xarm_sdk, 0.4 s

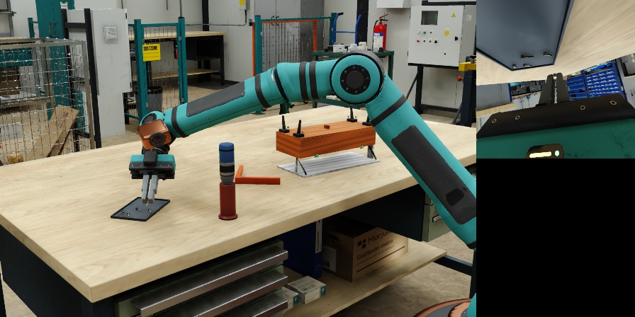R 627 673 49, -65 49 -59, -60 -80 0, 6. Camera -587 1229 505, 80 -54 -26, -57 -82 -2
arm.set_servo_cartesian([627.3, 672.8, 48.7, 179.8, 53.9, -37.3])
arm.set_gripper_position(46)

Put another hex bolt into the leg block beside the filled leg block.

arm.set_servo_cartesian([614.4, 579.6, 101.1, 163.7, 47.4, -54.8])
arm.set_gripper_position(0)
